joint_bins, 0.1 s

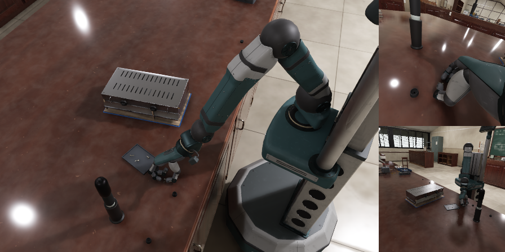R joints -52 29 122 -15 41, 374 457 -3, -17 42 -89, 94 35 -1, 6, tips 18 32 106, 18 62 108, 6 43 74. Torso joints 466. Base. Camera 13 847 944, 34 -53 -78, -84 -53 -1

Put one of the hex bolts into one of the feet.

128 127 128 129 128 17 128 128 128 128 128 128 128 128 128 128 128 128 128
